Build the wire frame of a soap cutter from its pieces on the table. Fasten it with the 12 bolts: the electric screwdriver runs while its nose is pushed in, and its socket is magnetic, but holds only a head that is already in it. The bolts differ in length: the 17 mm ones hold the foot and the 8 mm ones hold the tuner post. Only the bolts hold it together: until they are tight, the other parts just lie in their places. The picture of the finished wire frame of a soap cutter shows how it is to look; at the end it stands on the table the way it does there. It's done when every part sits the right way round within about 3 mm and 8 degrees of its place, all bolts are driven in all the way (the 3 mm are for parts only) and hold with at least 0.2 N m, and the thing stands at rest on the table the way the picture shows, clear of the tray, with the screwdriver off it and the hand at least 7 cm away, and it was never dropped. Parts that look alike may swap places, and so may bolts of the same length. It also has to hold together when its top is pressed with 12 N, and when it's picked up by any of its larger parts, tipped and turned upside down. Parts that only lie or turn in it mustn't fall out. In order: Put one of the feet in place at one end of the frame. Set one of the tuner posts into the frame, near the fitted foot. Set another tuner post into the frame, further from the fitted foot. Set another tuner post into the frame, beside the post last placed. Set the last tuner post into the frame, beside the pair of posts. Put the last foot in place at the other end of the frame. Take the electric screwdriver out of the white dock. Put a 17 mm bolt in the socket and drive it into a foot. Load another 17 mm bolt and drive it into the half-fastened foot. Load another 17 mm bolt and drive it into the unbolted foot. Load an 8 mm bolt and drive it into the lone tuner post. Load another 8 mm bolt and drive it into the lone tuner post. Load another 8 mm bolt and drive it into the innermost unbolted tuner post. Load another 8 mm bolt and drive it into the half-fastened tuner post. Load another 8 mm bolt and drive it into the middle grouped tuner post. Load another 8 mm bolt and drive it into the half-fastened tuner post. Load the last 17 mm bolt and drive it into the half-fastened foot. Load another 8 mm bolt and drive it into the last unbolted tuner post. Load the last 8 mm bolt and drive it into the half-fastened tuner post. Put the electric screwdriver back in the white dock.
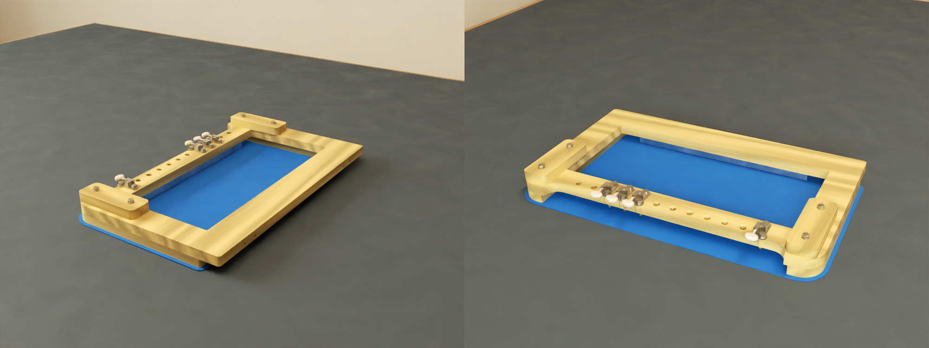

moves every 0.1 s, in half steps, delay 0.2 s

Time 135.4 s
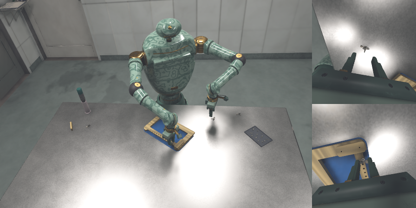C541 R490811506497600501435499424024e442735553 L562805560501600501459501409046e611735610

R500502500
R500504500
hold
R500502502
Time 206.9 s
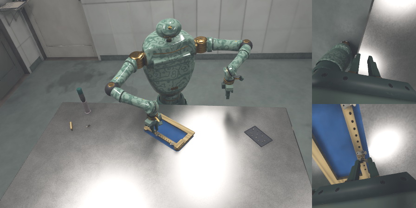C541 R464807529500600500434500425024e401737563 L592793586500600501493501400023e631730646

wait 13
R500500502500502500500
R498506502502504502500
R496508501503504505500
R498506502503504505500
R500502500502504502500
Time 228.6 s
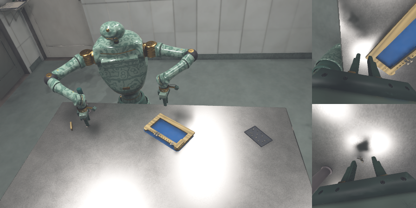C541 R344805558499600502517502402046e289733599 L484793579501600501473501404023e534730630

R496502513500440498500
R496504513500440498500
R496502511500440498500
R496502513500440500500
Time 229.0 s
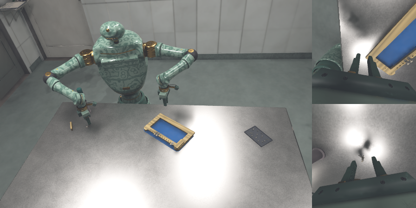C541 R343805561500600501559501419046e287732601 L484793579501600501473501404023e534730630

R496502513500440500500
R498502514500442498500
R498500514500446498500
R496500511498452500500
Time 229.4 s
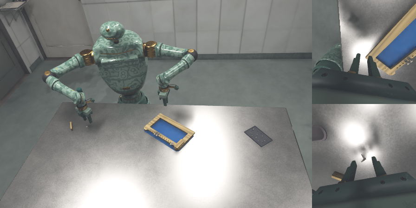C541 R342806563500600501588501453046e286731602 L484793579501600501473501404023e534730630

R496500510498462500500
R499500506500474500500
R499500504500484500500
hold
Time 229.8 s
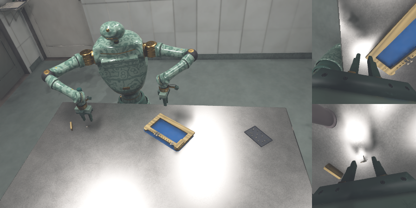C541 R341806565501600500599499484046e284730604 L484793579501600501473501404023e534730630

hold
hold
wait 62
R500502502500498500476
R500510502
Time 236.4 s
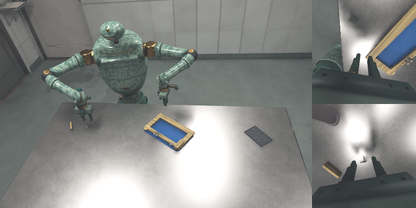C541 R341806565501600500599499489046e284729604 L484793579501600501473501404023e534730630

R500518502500498500500
R500526502502496500500
R498530502502496500500
R498532500500496500500
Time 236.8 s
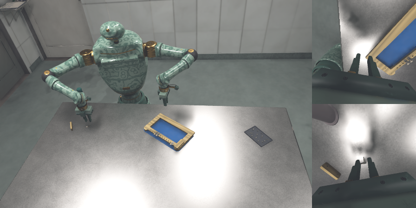C541 R341809566500600500600500491022e284730604 L484793579501600501473501404023e534730630

R498530502
R498524500
R500516500
R500512500
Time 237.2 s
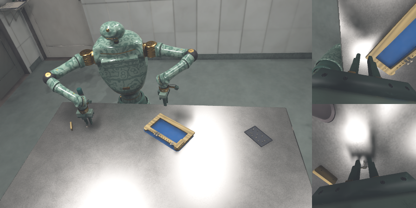C541 R341816566500600501600500493022e285733603 L484793579501600501473501404023e534730630

R500508502
R498504502
hold
hold
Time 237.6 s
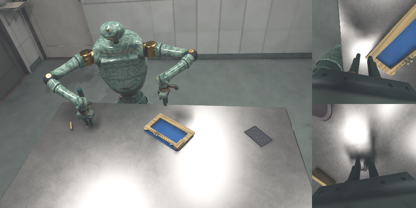C541 R341819566500600501600500493022e286735603 L484793579501600501473501404023e534730630

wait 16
R500500500500500500478
hold
hold
hold
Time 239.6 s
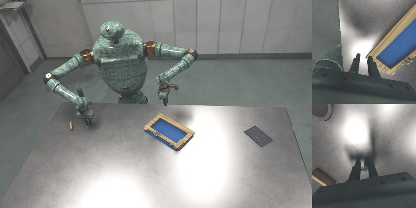C541 R340818565500600501600500493006e286735603 L484793579501600501473501404023e534730630

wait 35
R500498502 L498498500500500500511
R500490502 L491498494502500502500
R502480502 L480496488503498507500
R504462501 L461494481508496512500
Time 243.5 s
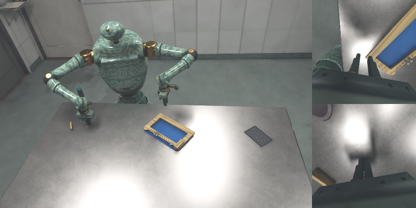C541 R341818566500600501600500493004e286735603 L484793579501600501473501404031e534730630

R509448497498496500500 L440490471511496518500
R519442495496490497500 L421488462514496523500
R538446494494486497500 L408486454518494527500
R561456490492478497500 L403486449519492530500
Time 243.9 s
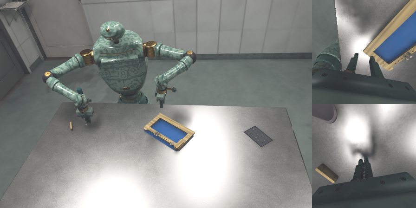C541 R341811565501600500600499494004e285732603 L475792575492600506475504403034e531731623

R579466487489470496500 L403486449519492530500
R594476486485464495500 L401484449519494530500
R600482487482462497500 L399482450519494530500
R604484485482462497500e567486451 L397482448519492530500
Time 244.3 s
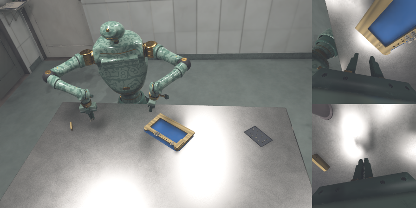C541 R354801563503600494599497511004e290728598 L455789564472594519478513403034e519735609

R604482483482460497500 L401484449519494530500
R604484483482460499500 L408486454518494527500
R602486483480462501500 L421492466515494521500
R602486483480462501500 L441498480509496516500
